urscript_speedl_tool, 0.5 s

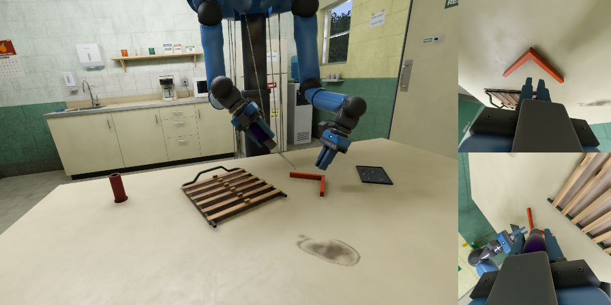R 106 210 706, 60 78 -18, -74 62 25, 40. L 311 335 733, -44 90 -3, 18 6 -98, 13. Base. Camera 412, -3 33 94, 100 8 0

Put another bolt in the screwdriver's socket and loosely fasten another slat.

speedl(in_tool([0.194, 0.093, -0.070, -0.54, 0.03, -0.47]), a=5) # right
rq_move(174) # right
speedl(in_tool([0.082, 0.007, -0.052, -0.08, 0.30, -0.60]), a=5) # left
rq_move(231) # left
set_base([0.000, 0.000, 0.000])
